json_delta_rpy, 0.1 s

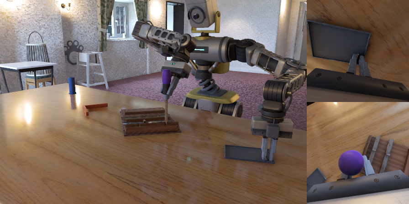R 501 79 930, 52 -10 -85, -19 -98 0, 29. L 501 466 775, 0 0 -100, -36 93 0, 10. Base. Camera 1312 636 1151, -77 -59 -26, -61 79 0

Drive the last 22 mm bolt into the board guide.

{"right": {"grip": 0.00}}
